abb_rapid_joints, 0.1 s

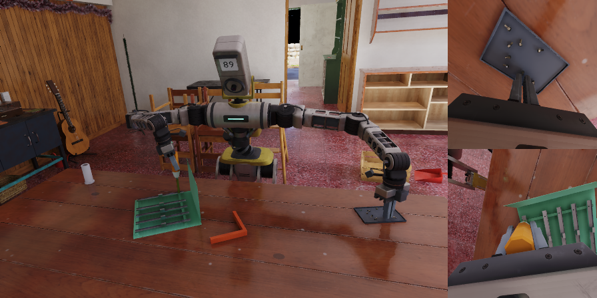R joints 89 70 -78 124 -70 92 117, 325 -225 906, -12 23 -96, 88 48 1, 33. L joints 62 84 -71 69 -90 80 -157, 368 609 785, 0 0 -100, -62 78 0, 5. Torso joints 306. Base. Camera 1347 304 1417, -89 -27 -37, -26 96 -6
T_ROB_R: MoveAbsJ [88.6,70.0,-78.3,124.1,-70.5,92.0,116.8], vmax, fine, tool0;
T_ROB_R: g_MoveTo 32.5;
T_ROB_L: MoveAbsJ [61.7,83.6,-70.9,69.3,-90.0,80.4,-156.5], vmax, fine, tool0;
T_ROB_L: g_MoveTo 5.4;
Set_torso [306.0];
Set_base [0.0,0.0,0.0];

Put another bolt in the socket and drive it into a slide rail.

T_ROB_R: MoveAbsJ [88.2,70.1,-78.6,124.2,-70.9,91.6,116.7], vmax, fine, tool0;
T_ROB_R: g_MoveTo 22.6;
T_ROB_L: MoveAbsJ [61.7,83.6,-70.9,69.3,-90.1,80.5,-156.5], vmax, fine, tool0;
T_ROB_L: g_MoveTo 7.7;
